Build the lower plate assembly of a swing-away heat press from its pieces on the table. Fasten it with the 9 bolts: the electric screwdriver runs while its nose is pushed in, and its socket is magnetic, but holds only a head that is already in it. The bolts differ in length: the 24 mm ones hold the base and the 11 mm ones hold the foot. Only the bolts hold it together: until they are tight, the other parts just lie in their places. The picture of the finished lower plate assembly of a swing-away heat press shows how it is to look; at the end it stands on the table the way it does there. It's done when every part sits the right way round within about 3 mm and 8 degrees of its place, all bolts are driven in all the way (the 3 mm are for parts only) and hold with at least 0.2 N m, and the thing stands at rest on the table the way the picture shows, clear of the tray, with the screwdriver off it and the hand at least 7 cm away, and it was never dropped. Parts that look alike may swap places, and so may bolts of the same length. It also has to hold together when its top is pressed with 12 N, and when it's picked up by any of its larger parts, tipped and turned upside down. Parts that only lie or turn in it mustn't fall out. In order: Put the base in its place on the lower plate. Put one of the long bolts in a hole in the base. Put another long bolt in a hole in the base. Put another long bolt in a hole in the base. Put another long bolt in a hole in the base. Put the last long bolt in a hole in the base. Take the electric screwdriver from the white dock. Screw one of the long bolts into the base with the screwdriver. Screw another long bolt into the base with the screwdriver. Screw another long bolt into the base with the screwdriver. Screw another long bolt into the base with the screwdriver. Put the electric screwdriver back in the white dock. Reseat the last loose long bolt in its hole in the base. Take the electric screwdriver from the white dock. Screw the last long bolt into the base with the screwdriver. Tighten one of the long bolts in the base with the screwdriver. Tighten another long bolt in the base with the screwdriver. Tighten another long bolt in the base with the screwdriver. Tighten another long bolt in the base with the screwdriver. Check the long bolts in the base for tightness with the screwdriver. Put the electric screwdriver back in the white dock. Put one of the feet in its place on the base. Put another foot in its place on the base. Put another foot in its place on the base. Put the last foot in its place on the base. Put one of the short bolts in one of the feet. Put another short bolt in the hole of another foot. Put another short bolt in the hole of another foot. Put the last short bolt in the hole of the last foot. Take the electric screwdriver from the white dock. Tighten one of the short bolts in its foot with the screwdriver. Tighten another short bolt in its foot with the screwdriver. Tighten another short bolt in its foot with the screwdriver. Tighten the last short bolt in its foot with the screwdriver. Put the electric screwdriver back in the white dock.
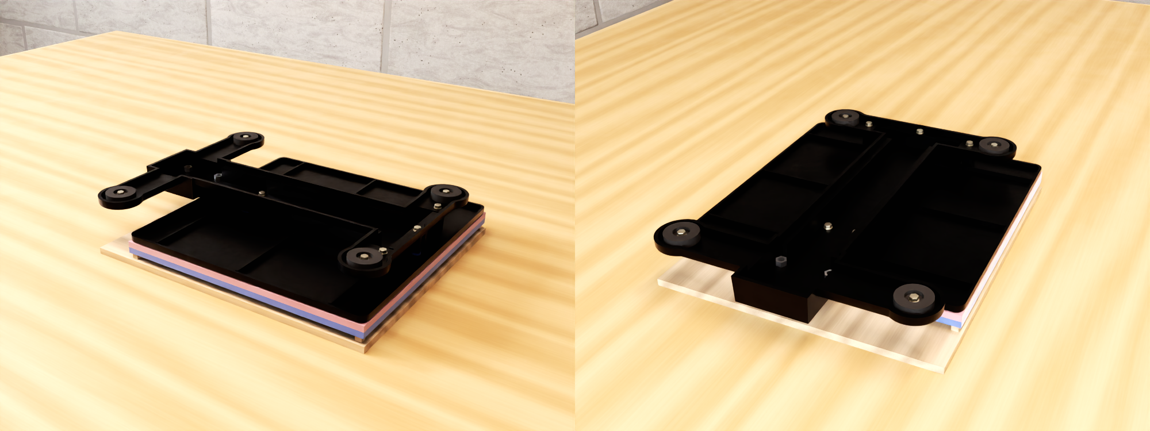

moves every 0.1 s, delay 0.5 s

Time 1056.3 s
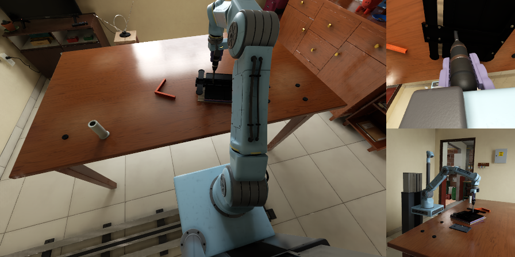C557 R526612425500600500597500523033e535544345

hold
R502503500
R502504500
hold
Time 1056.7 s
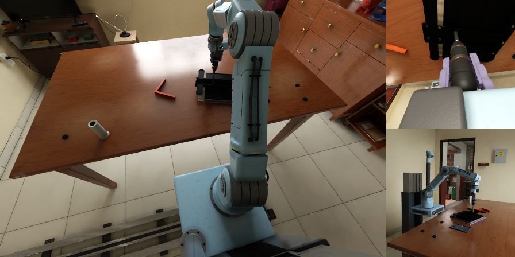C557 R525612425500600501597500523033e535544345

R501504500
R501505500
hold
hold
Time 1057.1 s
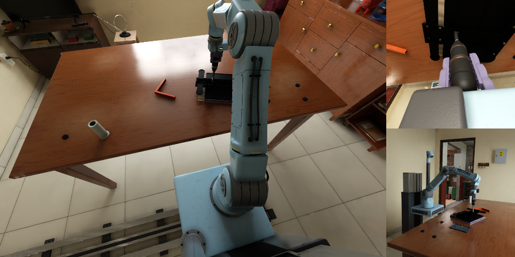C557 R525613425499600501597501523033e536544345

R502505500
hold
hold
R501505501
